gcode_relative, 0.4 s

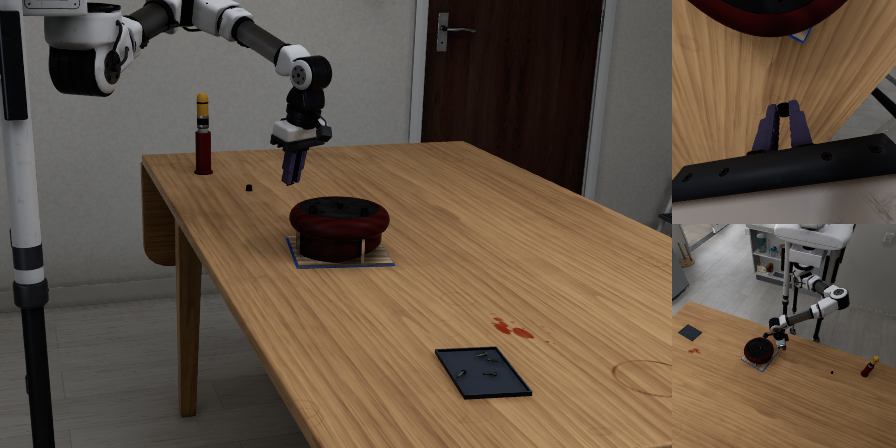R 642 33 876, -10 21 -97, -89 -46 -1, 14. Base. Camera 100 -1758 1347, 32 90 -29, 94 -33 3

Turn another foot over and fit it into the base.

G91 G1 X23.2 Y-69.5 Z7.7 A13.0 B6.6 C1.1 S10.1
